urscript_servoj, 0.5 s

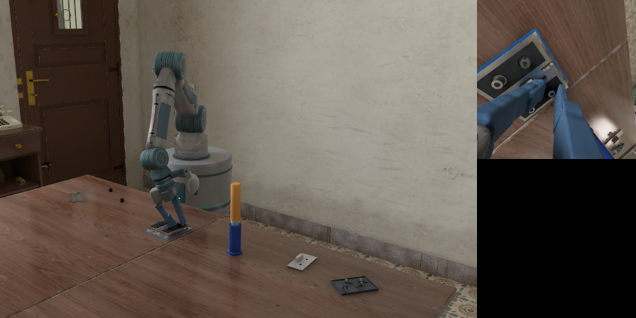R joints -27 45 104 34 40 -36, 463 326 795, -20 29 -93, -54 76 36, 21. Torso joints 142. Base. Camera 1737 1486 1505, -78 -56 -27, -59 81 1
servoj([-0.4796, 0.7821, 1.8092, 0.5953, 0.6917, -0.6278])
rq_move(196)
set_torso([0.142])
set_base([0.000, 0.000, 0.0000])

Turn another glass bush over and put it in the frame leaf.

servoj([-0.4768, 0.7526, 1.8112, 0.5756, 0.7158, -0.6048])
rq_move(192)
set_base([0.000, 0.000, 0.0003])
